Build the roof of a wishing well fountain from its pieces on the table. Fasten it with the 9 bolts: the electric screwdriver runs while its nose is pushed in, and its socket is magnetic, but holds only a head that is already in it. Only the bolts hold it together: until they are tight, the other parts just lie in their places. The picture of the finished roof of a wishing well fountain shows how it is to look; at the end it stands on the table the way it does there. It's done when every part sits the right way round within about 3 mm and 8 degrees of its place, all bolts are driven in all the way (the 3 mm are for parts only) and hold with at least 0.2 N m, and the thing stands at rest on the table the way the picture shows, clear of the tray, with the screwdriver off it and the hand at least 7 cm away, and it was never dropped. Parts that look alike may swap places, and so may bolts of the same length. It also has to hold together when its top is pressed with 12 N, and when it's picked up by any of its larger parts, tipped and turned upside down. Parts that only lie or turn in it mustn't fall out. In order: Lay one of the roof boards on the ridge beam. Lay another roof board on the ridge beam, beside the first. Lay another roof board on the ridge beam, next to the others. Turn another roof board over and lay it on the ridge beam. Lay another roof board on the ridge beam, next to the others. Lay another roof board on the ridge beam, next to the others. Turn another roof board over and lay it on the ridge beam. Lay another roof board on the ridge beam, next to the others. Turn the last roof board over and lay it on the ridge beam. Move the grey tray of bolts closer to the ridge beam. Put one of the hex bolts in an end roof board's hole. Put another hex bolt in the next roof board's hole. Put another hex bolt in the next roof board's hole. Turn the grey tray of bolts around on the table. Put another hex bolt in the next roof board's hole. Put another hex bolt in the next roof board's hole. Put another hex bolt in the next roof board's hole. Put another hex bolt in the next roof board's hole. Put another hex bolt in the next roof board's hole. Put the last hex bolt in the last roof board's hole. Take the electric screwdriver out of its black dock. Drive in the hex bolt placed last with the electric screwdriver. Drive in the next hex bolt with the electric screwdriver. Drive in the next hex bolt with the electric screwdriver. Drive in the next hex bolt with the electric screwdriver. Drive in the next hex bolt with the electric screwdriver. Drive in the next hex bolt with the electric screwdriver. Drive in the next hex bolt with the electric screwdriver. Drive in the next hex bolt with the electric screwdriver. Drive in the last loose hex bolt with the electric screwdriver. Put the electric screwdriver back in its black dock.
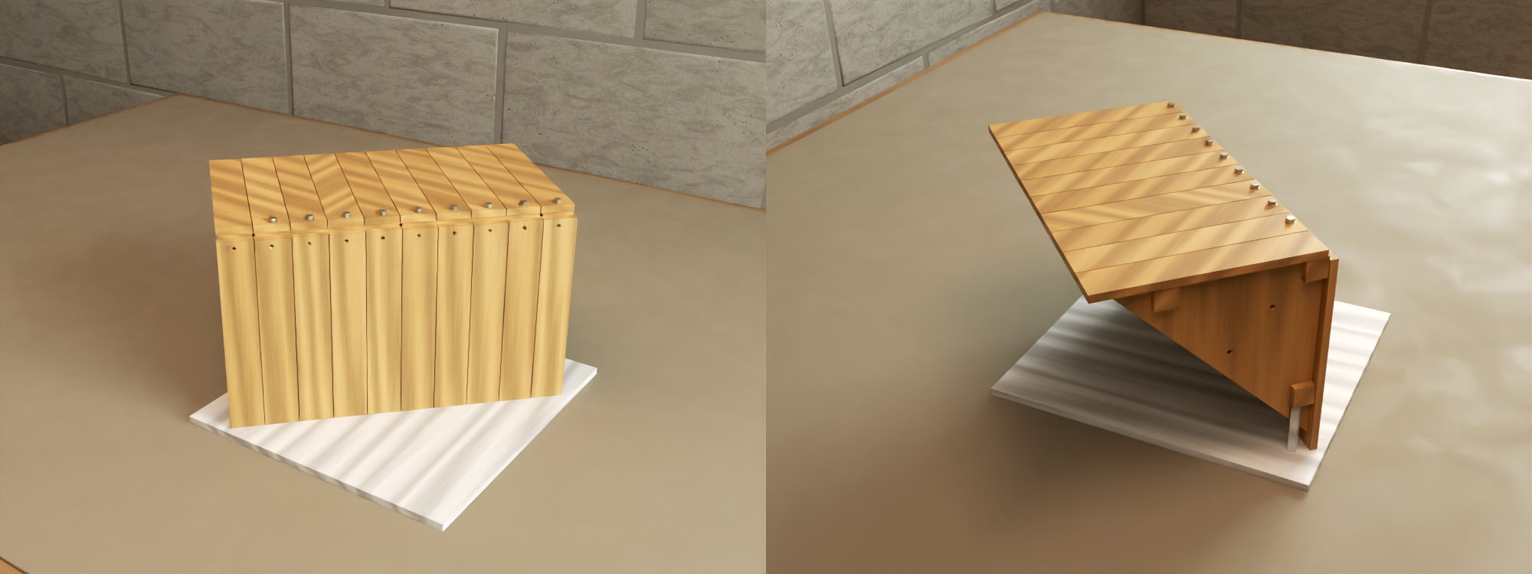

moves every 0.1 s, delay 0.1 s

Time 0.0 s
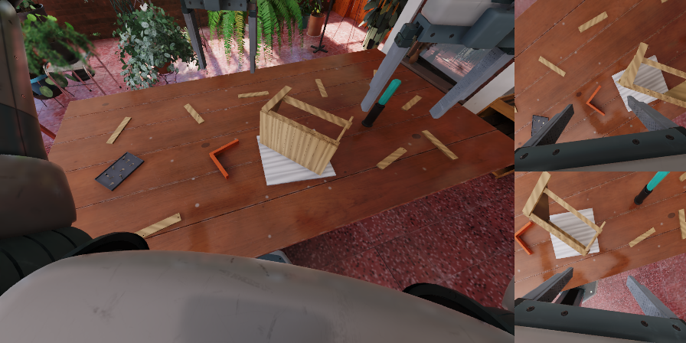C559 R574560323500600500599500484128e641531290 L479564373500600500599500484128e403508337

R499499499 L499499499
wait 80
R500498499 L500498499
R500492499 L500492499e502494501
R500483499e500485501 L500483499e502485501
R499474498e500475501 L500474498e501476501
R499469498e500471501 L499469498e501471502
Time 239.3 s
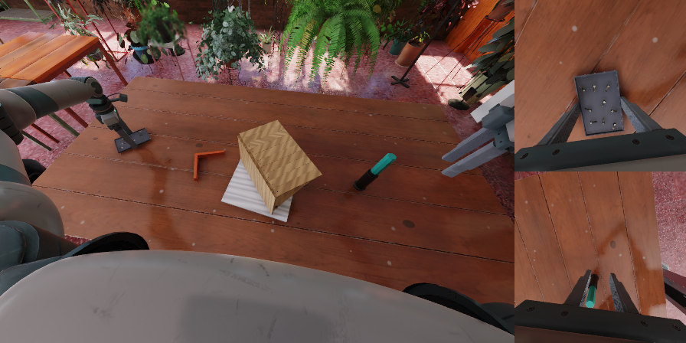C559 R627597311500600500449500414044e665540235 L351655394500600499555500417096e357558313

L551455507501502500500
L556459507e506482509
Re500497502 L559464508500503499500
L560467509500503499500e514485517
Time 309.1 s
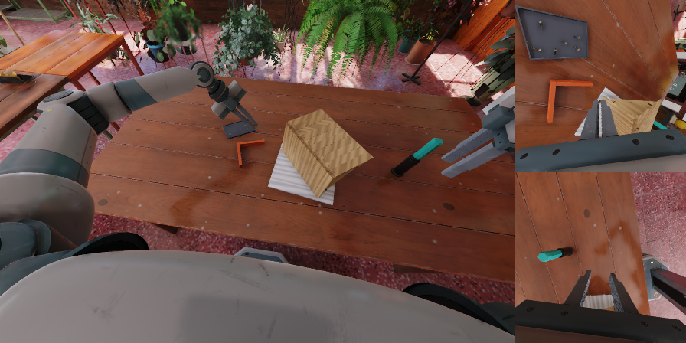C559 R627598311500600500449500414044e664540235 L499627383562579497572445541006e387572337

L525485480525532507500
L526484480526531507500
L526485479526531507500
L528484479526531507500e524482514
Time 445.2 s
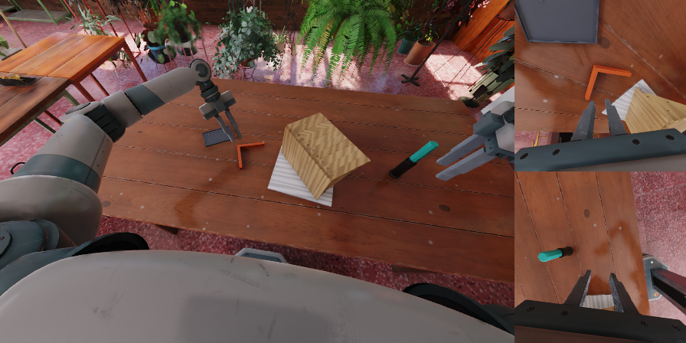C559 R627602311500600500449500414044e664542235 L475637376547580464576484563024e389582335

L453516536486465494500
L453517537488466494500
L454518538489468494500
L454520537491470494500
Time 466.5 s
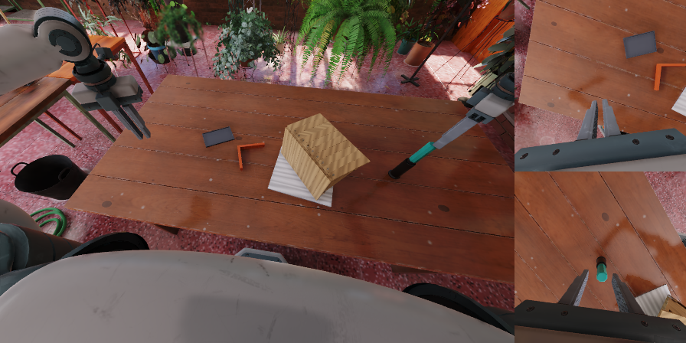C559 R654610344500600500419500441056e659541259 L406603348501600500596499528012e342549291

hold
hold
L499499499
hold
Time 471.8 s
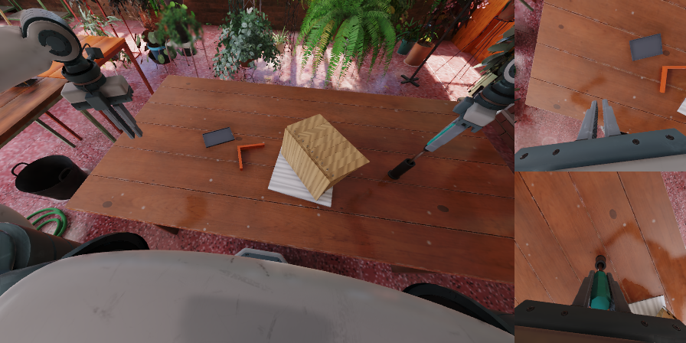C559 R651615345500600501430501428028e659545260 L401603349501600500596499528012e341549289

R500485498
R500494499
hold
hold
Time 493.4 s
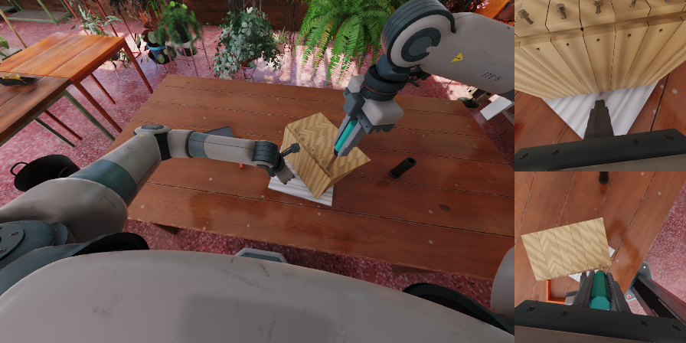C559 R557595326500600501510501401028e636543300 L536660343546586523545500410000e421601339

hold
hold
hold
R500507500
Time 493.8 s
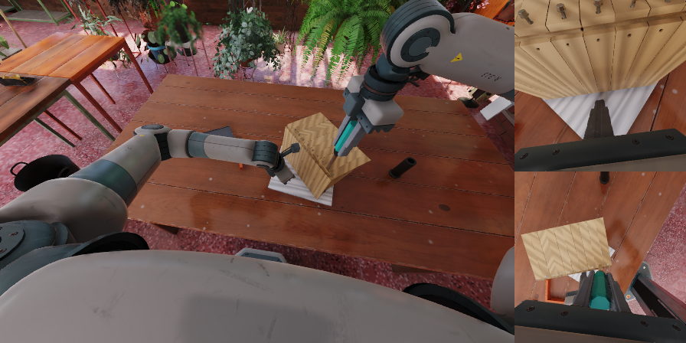C559 R557595326500600500511500401028e636543300 L536660343546586523545500410000e421601339

hold
hold
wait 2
Re484570513
R500504499
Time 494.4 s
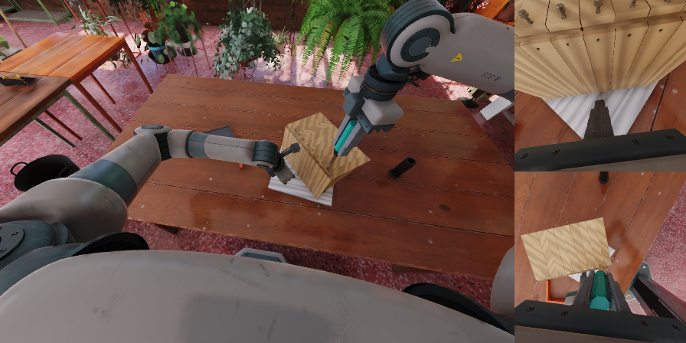C559 R557595326500600500510500401028e636546301 L536660343546586523545500410000e421601339

R500498500e488548510
R501493500e497513502
R500488499e502488499
R500487500e503482499 L499510499
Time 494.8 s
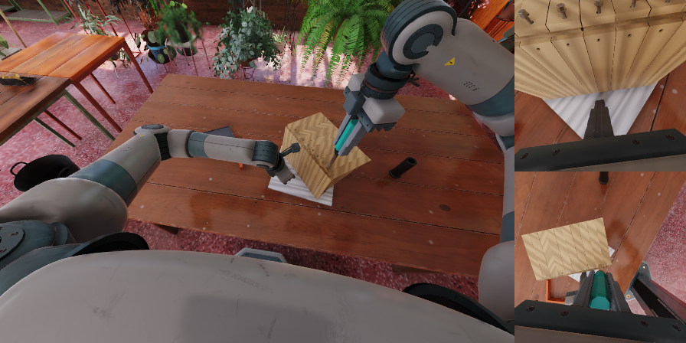C559 R557593326500600500510500401028e633556303 L536660343546586522545499410000e421600339

R499486501e501480500 Le502503498
R497491505e500482501
R494495511e497481503
R492499514e495482505
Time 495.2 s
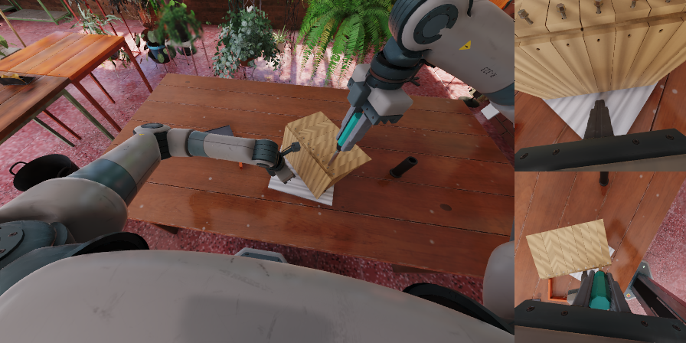C559 R557590327500600500510500401028e633549303 L536660343546586522545499410000e421600339

R492502515e494485505 Le501504498
R493503512
hold
L499511499
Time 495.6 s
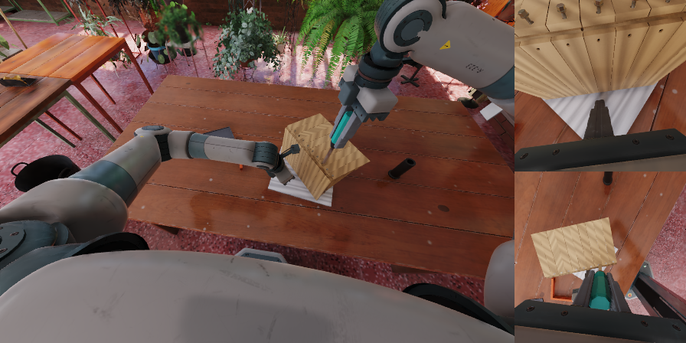C559 R554591331500600500510500401028e631546305 L536660343546586522545499410000e421601338

L499510499
hold
hold
R500500500
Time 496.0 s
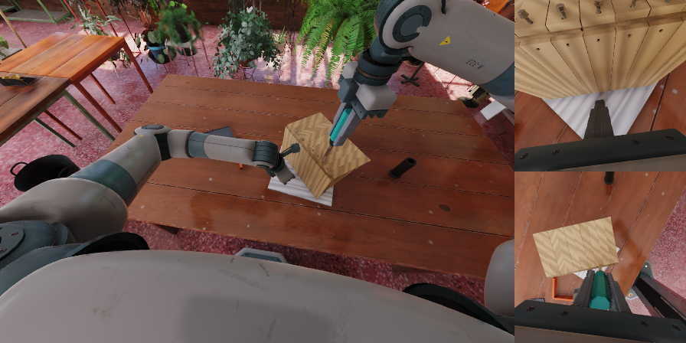C559 R554591332500600500510500401028e631546304 L536660343546586522545499410000e421601338

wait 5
R500501500
R500504500
R500507500
R500508499
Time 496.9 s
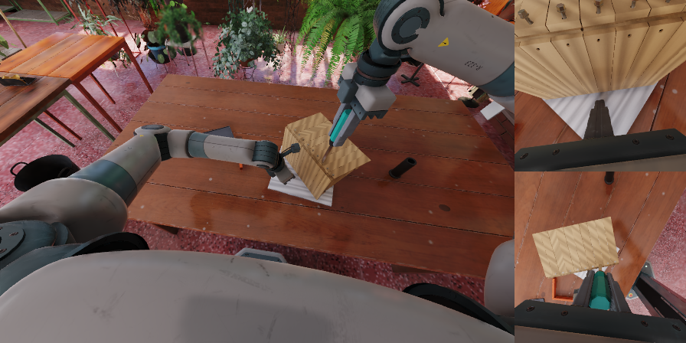C559 R554592332500600500510500401028e631547304 L536660343546586522545499410000e421601338

R500508499
R500507500
hold
hold
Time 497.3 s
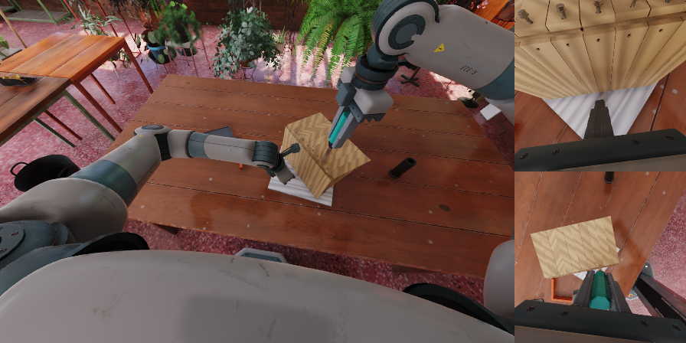C559 R554594332500600501510501401028e631548305 L536660343546586523545500410000e421601339

R500504500
R500505500
hold
R500505500
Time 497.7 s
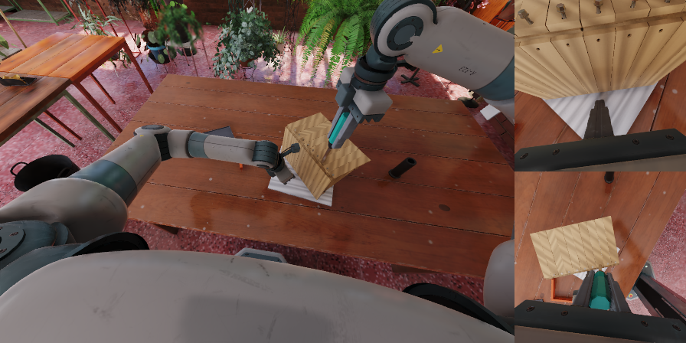C559 R554594332500600500510500401028e631548305 L536660343546586522545500410000e421601339

hold
R500506500
hold
hold
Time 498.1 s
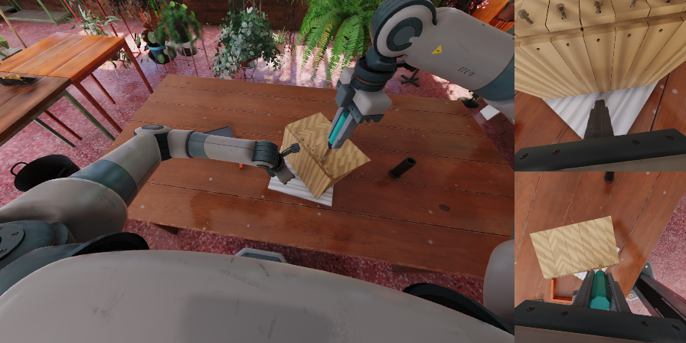C559 R554594332500600500510500401028e631548305 L536660343546586523545500410000e421601339

hold
hold
hold
hold
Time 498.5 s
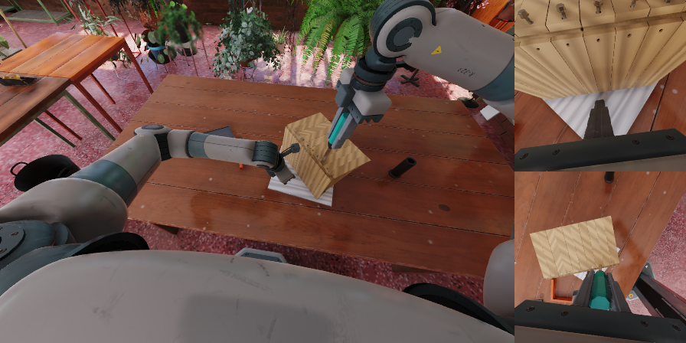C559 R554594332500600500510500401028e631548305 L536660343546586523545500410000e421601339

R500506500
hold
hold
hold
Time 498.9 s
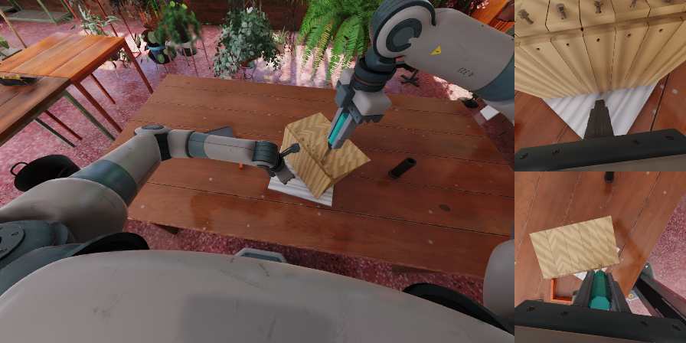C559 R554594332500600500510500401028e631548305 L536660343546586523545500410000e421601339

hold
R500506500
hold
hold
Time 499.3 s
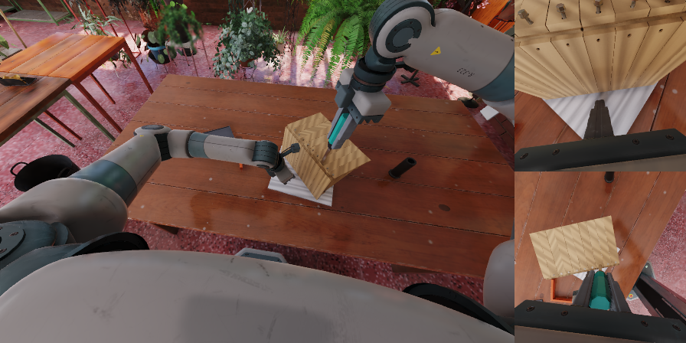C559 R554595332500600500510500401028e631548305 L536660343546586523545500410000e421601339

hold
hold
R500506500
hold
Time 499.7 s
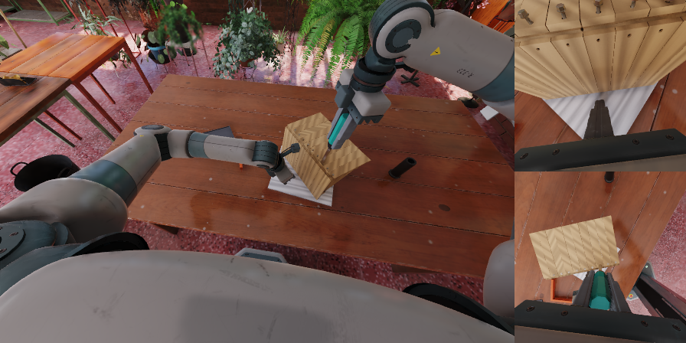C559 R554595332500600500510500401028e631548305 L536660343546586523545500410000e421601339

hold
hold
R500506500
hold
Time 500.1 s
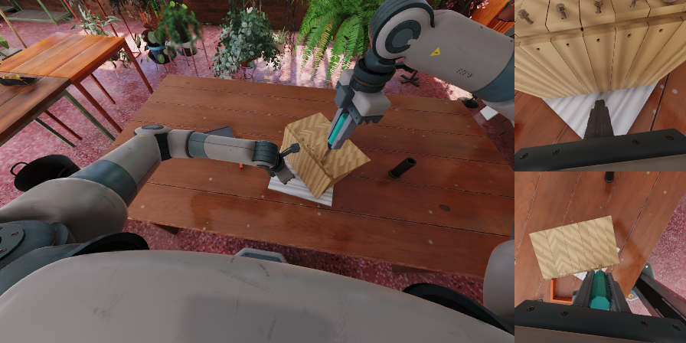C559 R554595332500600500510500401028e631548305 L536660343546586523545500410000e421601339

hold
R500506500
hold
hold
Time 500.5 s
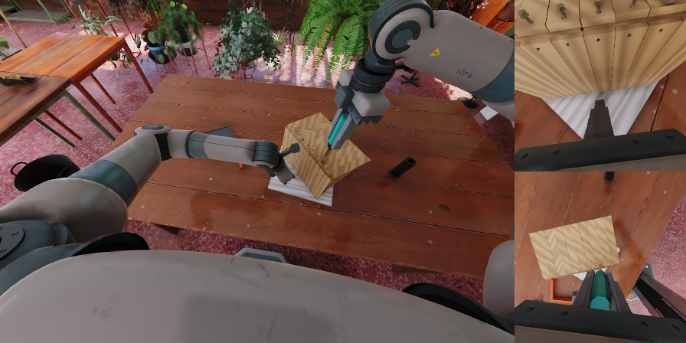C559 R554595332500600500510500401028e631548305 L536660343546586523545500410000e421601339

R500506500
hold
hold
hold
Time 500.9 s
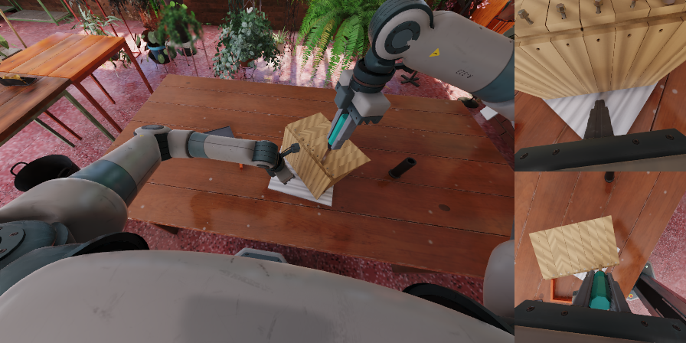C559 R554595332500600500511500401028e631549305 L536660343546586523545500410000e421601339

R500506500
hold
hold
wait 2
Re488548507
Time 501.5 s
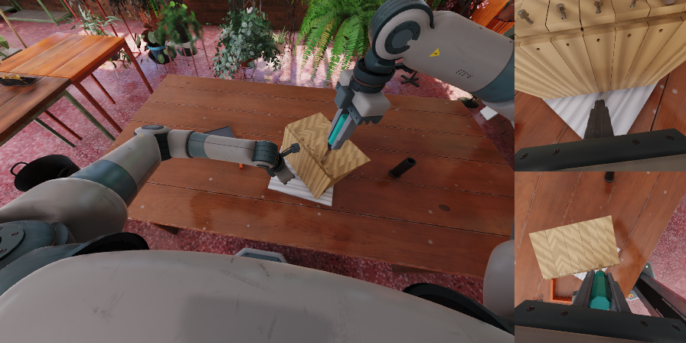C559 R554595332500600500510500401028e631549305 L536660343546586523545500410000e421601339

R500504500
R500499500e492528505
R500494500e500499500
R500489500e502486500
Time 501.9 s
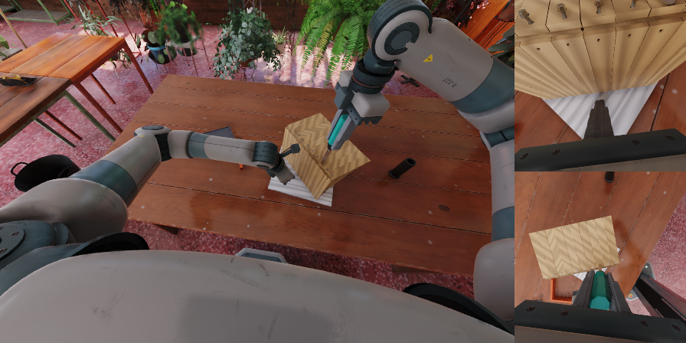C559 R554595332500600500510500401028e629558306 L536661343546586522545499410000e421601338

R500488500e502482499
R499487501e502481500
R497489504e500480501
R495495509e498482502
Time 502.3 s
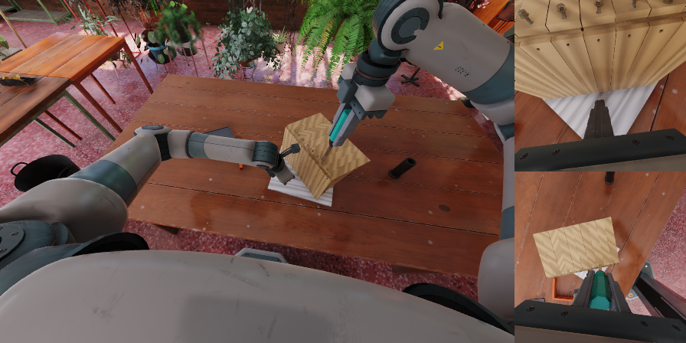C559 R554590332500600501510500401028e629551306 L536660343546586522545500410000e421600339

R492497514e495480504
R492501515e494483505
R493503513 Le501502498
R496502508e497494503
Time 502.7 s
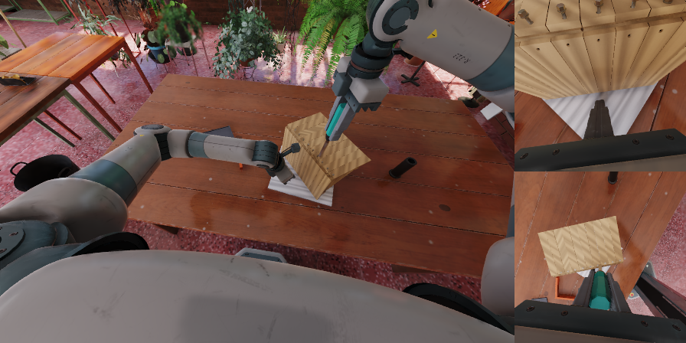C559 R552592337500600500510500401028e628547308 L536661343546586522545499410000e421601338

Le501506499
Re500496500
Le501508500
Re500498500
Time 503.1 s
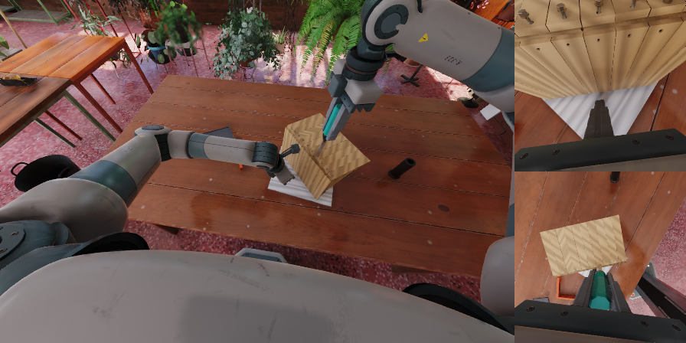C559 R551592338500600501510501401028e627546308 L536661343546586522545499410000e421601338

hold
hold
hold
hold
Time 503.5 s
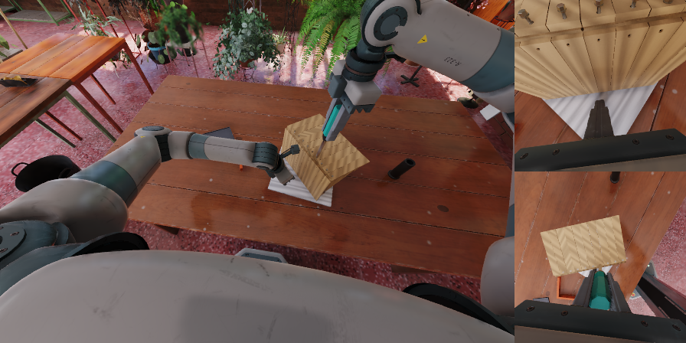C559 R551593338500600501510500401028e627546308 L536662343546586522545499410000e421601338

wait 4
R499502499
R499505499
R499507499
R500507499
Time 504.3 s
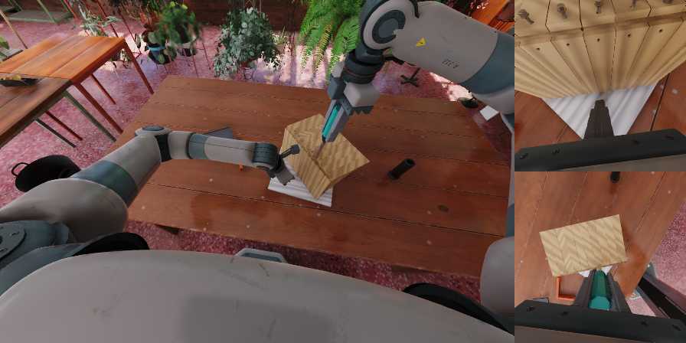C559 R551594338500600501510501401028e627547308 L536662343546586522545499410000e421601338

R500508499
hold
hold
hold
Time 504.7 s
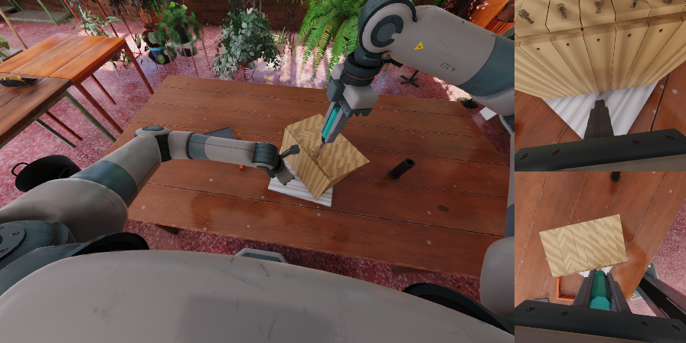C559 R551595338501600501510501401028e628548308 L536662343546586522545499410000e421602338

R500505499
hold
R500505500
hold
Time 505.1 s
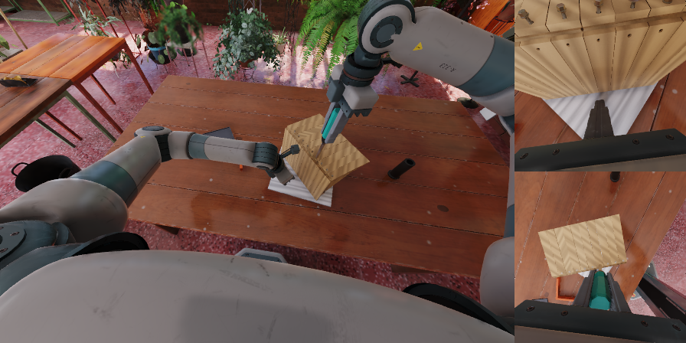C559 R551595338500600501510501401028e628548308 L536662343546586522545499410000e421601338

R500505499
R500505499
R500505500
R500505500
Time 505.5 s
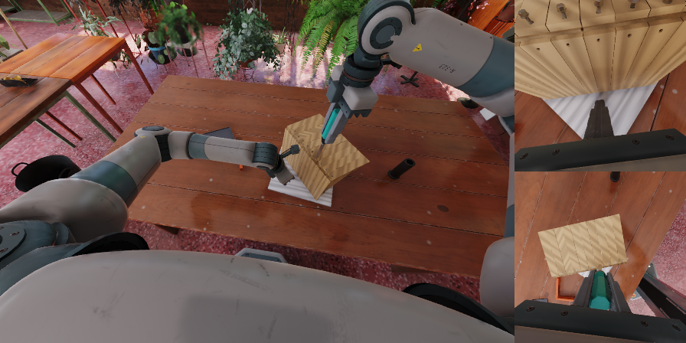C559 R551596338500600501510501401028e628548308 L536662343546586522545499410000e421602338

R500506500
hold
hold
hold
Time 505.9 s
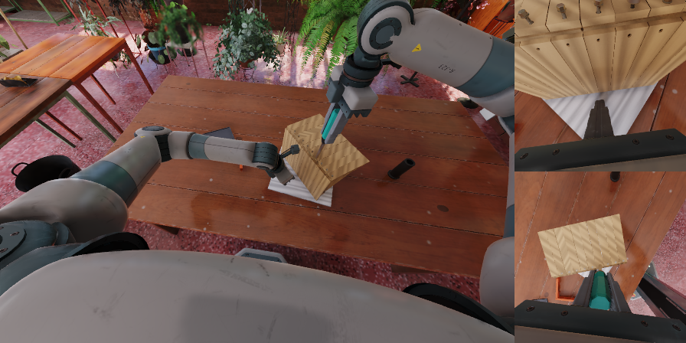C559 R551596338500600501510501401028e628549308 L536662343546586523545499411000e421602338

hold
hold
R500506499
hold
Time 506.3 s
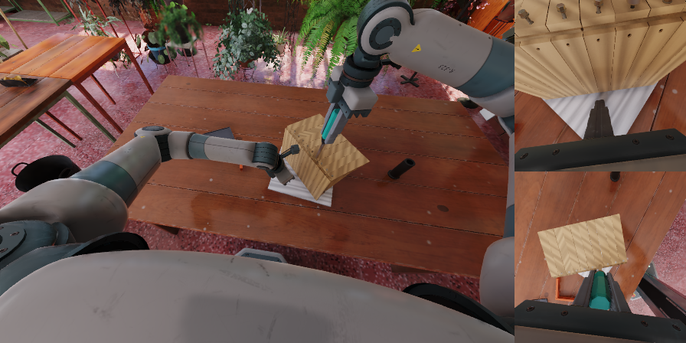C559 R551596338500600501510501401028e628549308 L536662343546586522545499411000e421602338

hold
R500506500
hold
hold
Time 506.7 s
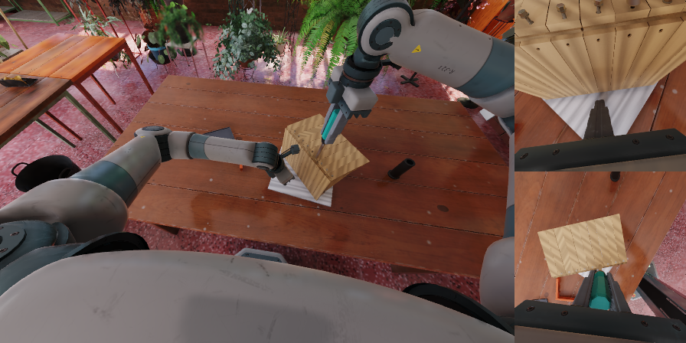C559 R551596338500600501510501401028e628549308 L536662343546586523545499411000e421602338

hold
R500506499
hold
hold
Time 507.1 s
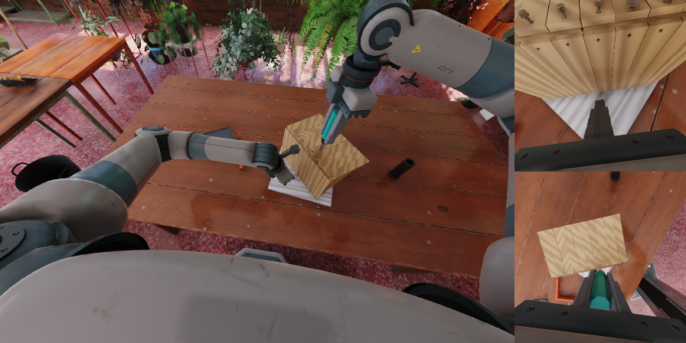C559 R551596338500600501510501401028e628549308 L536662343546586522545499411000e421602338

R500506500
hold
hold
hold
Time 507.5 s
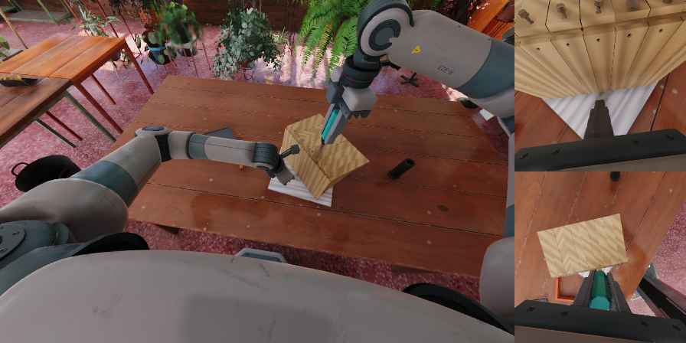C559 R551596338500600501510501401028e628549308 L536662343546586522545499411000e421602338

R500506499
hold
hold
R500506500
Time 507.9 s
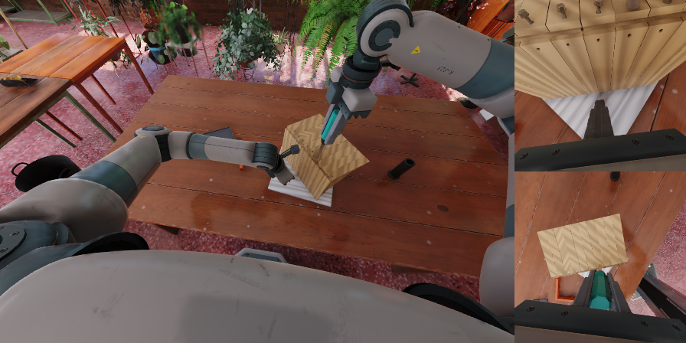C559 R551597338500600501510501401028e628549308 L536662343546586522545499411000e421602338

hold
hold
hold
R500506499
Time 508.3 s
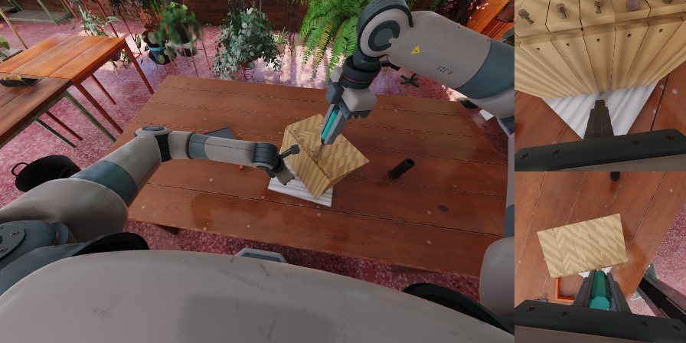C559 R551597338500600501510501401028e628549308 L536662343546586522545499411000e421602338

hold
hold
hold
hold
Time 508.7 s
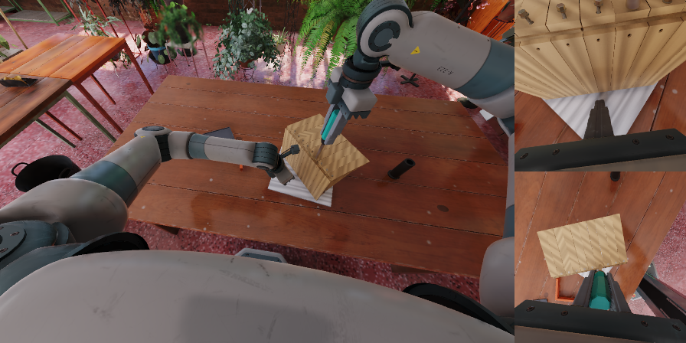C559 R551597338500600501510501401028e628549308 L536662343546586522545499411000e421602338

hold
Re490543506
R500504500
R500498500e493522505
R500493500e500495500
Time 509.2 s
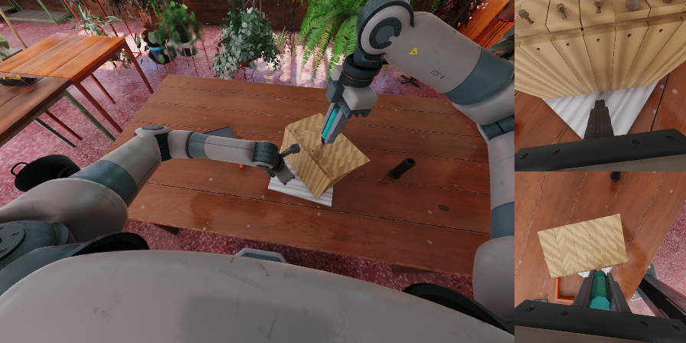C559 R551595338500600500510500401028e625556309 L536660343546586522545499410000e421601338

R500489499e502484499
R499488499e502481499
R499489501e501482500
R497492505e499482501
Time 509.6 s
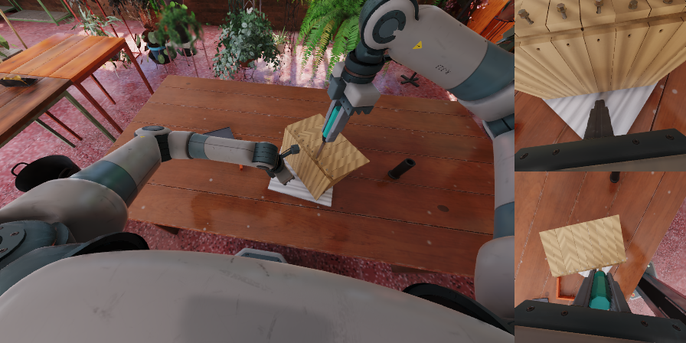C559 R551593338500600501510500401028e626552309 L536662343546586522545499410000e421601338

R495495511e496481503
R492497515e494480504
R491501515e493484505
R493503512
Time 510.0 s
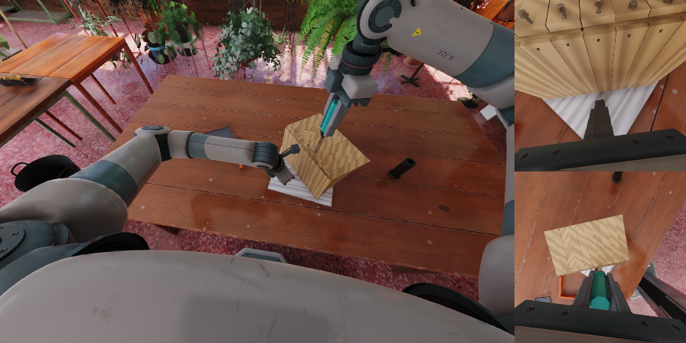C559 R549591342500600500510500401028e624544310 L536660343546586522545499410000e421601338

hold
hold
hold
hold
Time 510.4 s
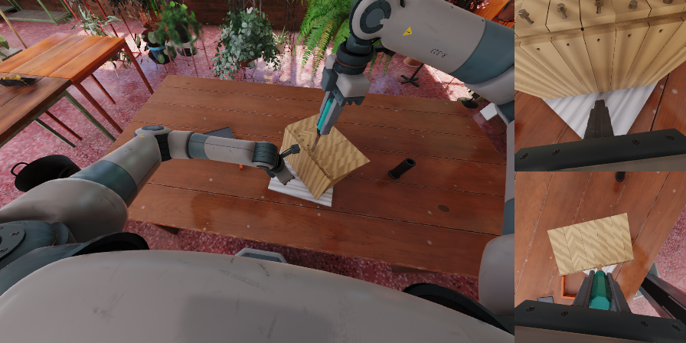C559 R548593344500600500510500401028e624544311 L536661343546586522545499410000e421601338

hold
hold
hold
R500499500
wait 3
R500502500
R500505500
R500507499
R500508499
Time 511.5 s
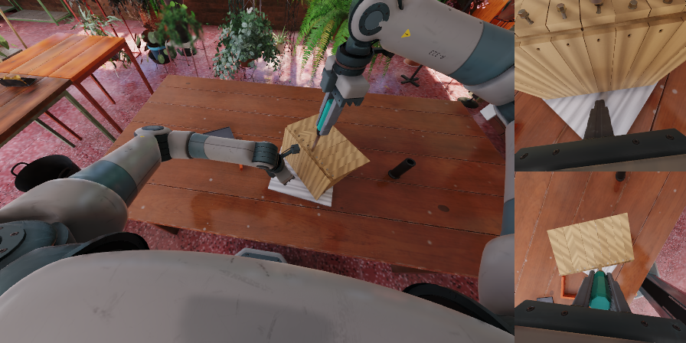C559 R548594344500600501510501401028e624545311 L536661343546586522545499410000e421601338

hold
hold
R500505500
hold
